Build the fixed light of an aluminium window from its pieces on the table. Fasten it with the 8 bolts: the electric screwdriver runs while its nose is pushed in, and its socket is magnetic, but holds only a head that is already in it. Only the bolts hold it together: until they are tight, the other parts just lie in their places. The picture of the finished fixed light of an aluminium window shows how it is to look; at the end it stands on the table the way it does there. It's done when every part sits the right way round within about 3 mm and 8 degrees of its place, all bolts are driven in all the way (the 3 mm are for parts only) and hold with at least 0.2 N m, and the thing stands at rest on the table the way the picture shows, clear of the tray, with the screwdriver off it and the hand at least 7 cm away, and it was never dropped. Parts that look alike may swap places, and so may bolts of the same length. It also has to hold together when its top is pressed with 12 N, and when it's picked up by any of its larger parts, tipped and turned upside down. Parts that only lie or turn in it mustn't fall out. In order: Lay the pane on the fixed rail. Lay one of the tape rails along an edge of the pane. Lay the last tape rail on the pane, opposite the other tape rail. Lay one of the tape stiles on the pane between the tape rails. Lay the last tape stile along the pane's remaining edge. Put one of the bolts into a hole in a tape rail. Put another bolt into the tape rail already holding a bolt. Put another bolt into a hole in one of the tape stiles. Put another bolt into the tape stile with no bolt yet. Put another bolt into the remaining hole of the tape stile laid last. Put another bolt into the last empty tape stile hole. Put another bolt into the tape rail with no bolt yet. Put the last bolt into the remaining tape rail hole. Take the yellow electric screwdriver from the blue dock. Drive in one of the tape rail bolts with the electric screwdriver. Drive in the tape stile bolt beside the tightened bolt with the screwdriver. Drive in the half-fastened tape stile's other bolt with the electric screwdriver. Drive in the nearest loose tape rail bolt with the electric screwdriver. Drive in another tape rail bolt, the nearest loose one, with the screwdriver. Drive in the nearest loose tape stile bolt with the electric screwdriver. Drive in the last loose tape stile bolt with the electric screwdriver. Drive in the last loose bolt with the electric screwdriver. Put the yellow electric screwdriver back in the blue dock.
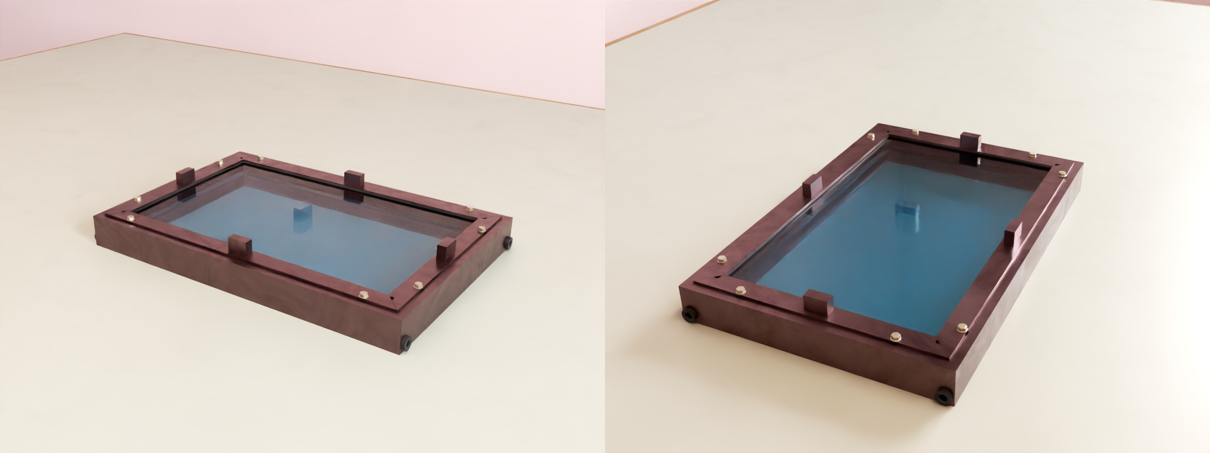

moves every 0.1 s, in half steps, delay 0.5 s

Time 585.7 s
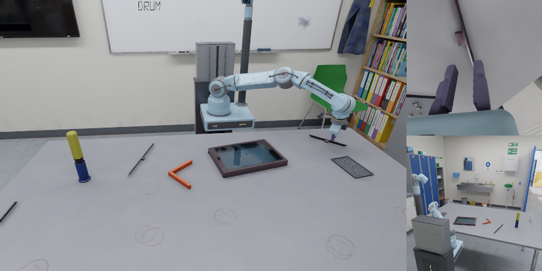C529 R670654528513598517559479578024e612591581

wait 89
R500504500
R502512499
R502520499
R502524499
R501522502
R503520503
R503514503
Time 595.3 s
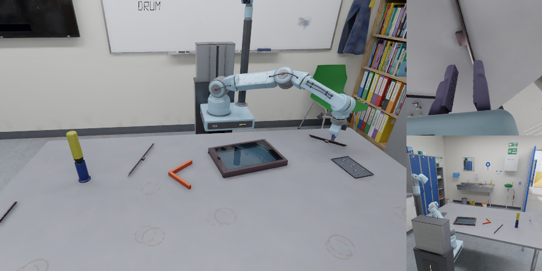C529 R670656528513598517559479578024e612591580

R501510502
hold
hold
R500500500500500500476
